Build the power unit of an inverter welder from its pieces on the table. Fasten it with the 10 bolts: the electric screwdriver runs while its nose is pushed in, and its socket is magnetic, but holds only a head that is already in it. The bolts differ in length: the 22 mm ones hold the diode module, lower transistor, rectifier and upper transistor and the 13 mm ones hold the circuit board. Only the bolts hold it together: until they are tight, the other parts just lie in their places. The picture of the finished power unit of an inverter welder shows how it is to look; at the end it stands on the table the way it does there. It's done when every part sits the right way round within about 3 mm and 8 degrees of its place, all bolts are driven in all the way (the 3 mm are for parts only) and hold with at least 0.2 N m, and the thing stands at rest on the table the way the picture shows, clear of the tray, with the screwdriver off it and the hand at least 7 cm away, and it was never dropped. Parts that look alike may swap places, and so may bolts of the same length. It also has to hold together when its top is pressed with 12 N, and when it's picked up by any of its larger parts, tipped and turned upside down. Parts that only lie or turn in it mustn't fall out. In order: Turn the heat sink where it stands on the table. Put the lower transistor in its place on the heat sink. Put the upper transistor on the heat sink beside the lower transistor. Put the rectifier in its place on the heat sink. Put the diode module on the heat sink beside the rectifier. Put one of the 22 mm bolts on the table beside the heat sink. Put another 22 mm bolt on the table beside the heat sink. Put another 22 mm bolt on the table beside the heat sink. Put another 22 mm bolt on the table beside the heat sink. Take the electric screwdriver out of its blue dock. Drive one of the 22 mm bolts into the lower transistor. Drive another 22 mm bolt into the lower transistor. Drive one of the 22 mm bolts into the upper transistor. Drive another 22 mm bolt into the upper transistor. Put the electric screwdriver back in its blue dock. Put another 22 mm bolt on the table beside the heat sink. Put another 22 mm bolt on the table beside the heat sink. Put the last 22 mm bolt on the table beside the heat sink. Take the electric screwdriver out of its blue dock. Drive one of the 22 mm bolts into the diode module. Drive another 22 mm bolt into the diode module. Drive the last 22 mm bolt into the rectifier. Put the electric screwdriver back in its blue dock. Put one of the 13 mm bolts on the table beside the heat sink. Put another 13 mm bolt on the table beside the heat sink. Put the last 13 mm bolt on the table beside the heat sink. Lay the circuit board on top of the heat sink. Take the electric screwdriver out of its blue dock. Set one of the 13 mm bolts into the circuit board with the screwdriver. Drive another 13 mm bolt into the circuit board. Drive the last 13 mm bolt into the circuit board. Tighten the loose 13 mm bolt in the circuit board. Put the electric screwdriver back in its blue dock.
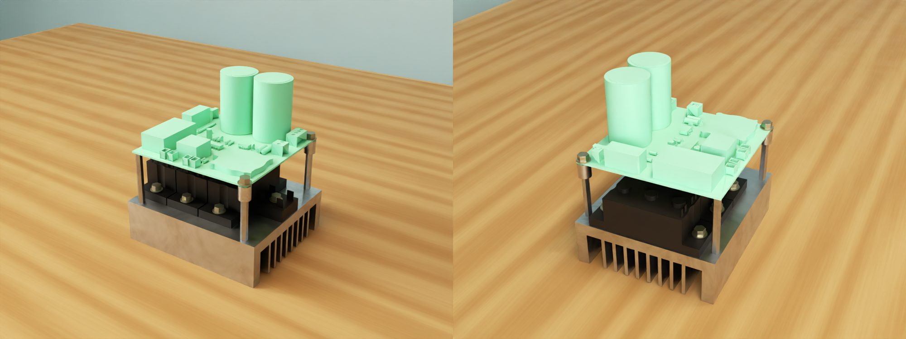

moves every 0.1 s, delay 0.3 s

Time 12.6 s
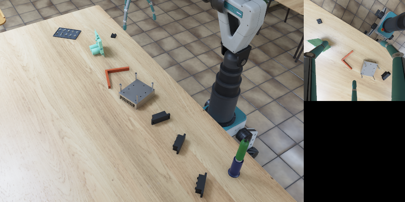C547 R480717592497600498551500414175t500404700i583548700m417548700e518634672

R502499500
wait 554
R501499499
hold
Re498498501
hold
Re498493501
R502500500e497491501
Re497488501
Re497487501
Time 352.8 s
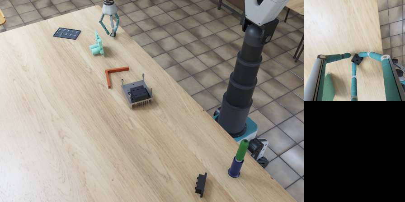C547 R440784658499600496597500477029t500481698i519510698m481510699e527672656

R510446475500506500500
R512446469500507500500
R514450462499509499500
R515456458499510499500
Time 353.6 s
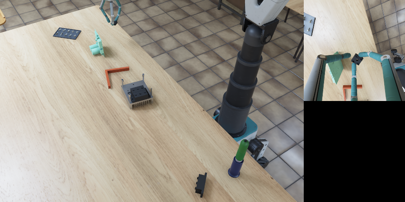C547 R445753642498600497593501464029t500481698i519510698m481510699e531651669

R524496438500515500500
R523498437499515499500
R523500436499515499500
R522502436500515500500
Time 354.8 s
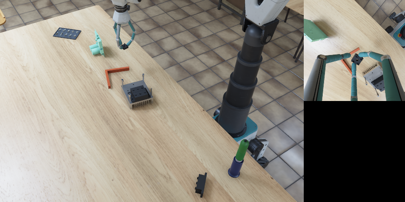C547 R465751580497600499563501422029t500481698i519510698m481510699e523670653

R521508441500515500500
R519511446500513500500
R516513456500511500500
R513514465499508500500
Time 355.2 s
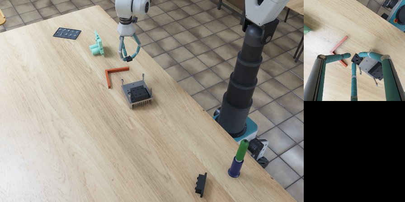C547 R472754559497600499548501412029t500481698i519510698m481510699e519681639

R509512478499506501500
R506511488
R503507495
hold
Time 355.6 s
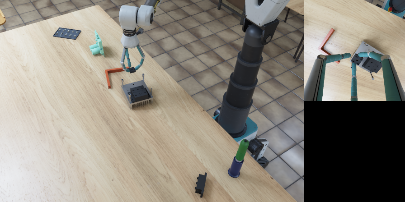C547 R477758544497600500537501407029t500481698i519510698m481510699e518689626

R501500499500500500500
hold
hold
hold
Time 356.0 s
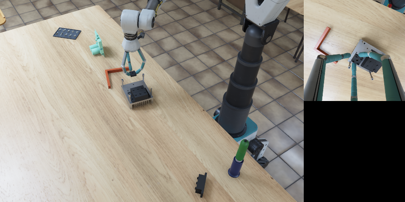C547 R478761542496600499535501406029t500481698i519510698m481510699e519691624

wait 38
R502501500
R502506500500499500500
R502515500500498501500
R501525499500497501500
R501530499
R501530499
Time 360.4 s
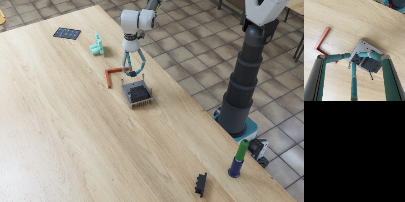C547 R478762543497600499535501406029t500481698i519510698m481510699e519691624

R501524500
R502516500
R502508500
hold
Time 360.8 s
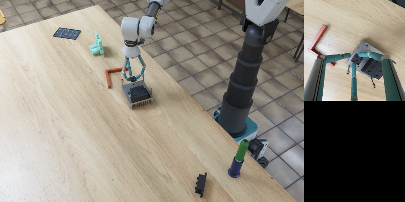C547 R477771542496600499537501407029t500481698i519510698m481510699e521694623

hold
hold
R501499500
hold
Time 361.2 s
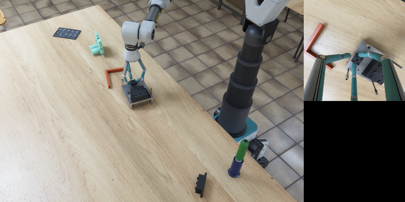C547 R478775542496600499538501407029t500481698i519510698m481510699e522695622

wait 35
R501500499
R501501499
R502502500
R502502500
R502502500
R501502500
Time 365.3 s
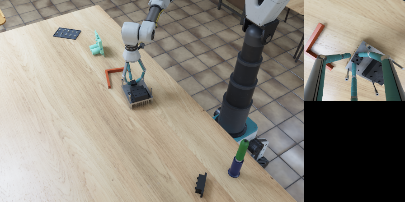C547 R477776542496600499537501407029t500481698i519510698m481510699e522695622

R501502499
R502502499
hold
R502500500
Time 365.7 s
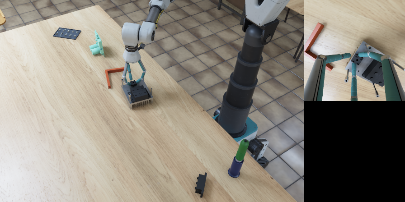C547 R478777542496600499537501407029t500481698i519510698m481510699e522696622

hold
hold
hold
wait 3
Ri497499500
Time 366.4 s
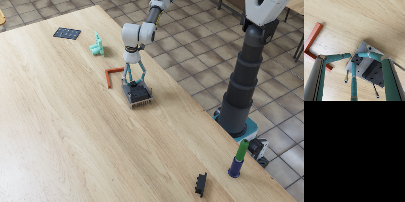C547 R478778542496600499537501407029t500481698i519510698m481509698e522696622

Rt500502500i497498500m503499500
hold
Ri497498500m503499500
Rt500502500i496498500m504499500
Rt500501500
Rt500498501i500501501m500501501
Rt500497501
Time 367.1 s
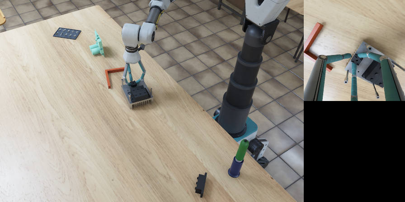C547 R478778542496600499537501407024t500483698i516509699m483509699e522696622

Ri501501501
Rm500501500
hold
Ri500501500
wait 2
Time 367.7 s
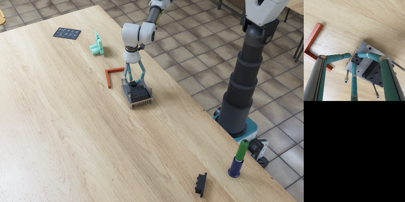C547 R478778542496600499537501407026t500481699i517509699m483510700e522696622

Ri501501501m501501500
hold
hold
Ri501502501
Rm501500500
hold
hold
hold
hold
hold
Rm501499500
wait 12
Ri500502500
hold
hold
hold
hold
hold
hold
hold
Ri500500501
hold
hold
Rm501500499
R501501500
R502501499i500499500
